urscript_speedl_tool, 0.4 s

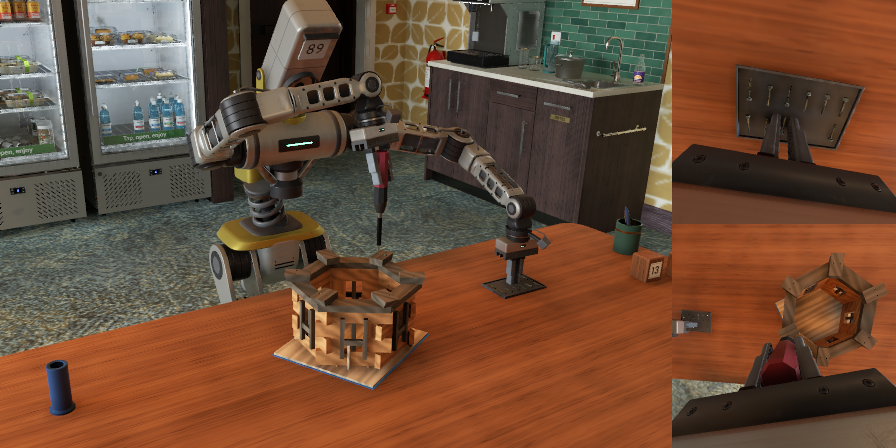R 112 460 1575, 21 96 -20, -69 0 -72, 30. L 497 812 1804, 0 100 0, -90 0 -43, 12. Base. Camera 827, 0 34 94, 100 -1 0

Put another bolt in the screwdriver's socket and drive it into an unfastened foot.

speedl(in_tool([0.001, 0.003, 0.007, -0.08, -0.01, 0.26]), a=5) # right
rq_move(255) # right
speedl(in_tool([0.000, 0.000, 0.000, 0.00, 0.00, 0.00]), a=5) # left
rq_move(228) # left
set_base([0.000, 0.000, 0.000])
